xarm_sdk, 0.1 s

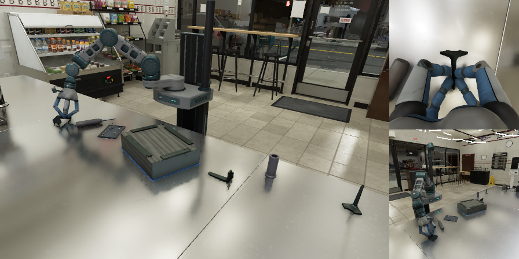R 628 -336 791, 36 7 -93, -51 -82 -27, 18, tips 0 -21 152, 15 0 150, 0 17 150, -16 0 150. Base. Camera 1328 1029 1358, -76 -51 -41, -57 82 5
arm.set_servo_cartesian([627.7, -336.3, 791.4, -164.1, -15.0, -36.4])
arm.set_gripper_position(97)
arm.move_thumb(0.0, -20.7, 152.5)
arm.move_index(14.5, 0.0, 150.2)
arm.move_middle(0.0, 16.6, 150.4)
arm.move_ring(-16.3, 0.0, 150.4)
base.move(0.0, 0.0, 0.0)

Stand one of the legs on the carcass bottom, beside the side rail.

arm.set_servo_cartesian([629.5, -335.0, 786.3, -164.1, -15.1, -36.4])
arm.set_gripper_position(168)
arm.move_thumb(0.0, -30.7, 157.5)
arm.move_index(31.5, 0.0, 157.3)
arm.move_middle(0.0, 30.6, 157.4)
arm.move_ring(-30.3, 0.0, 157.5)
base.move(0.1, 0.0, 0.0)
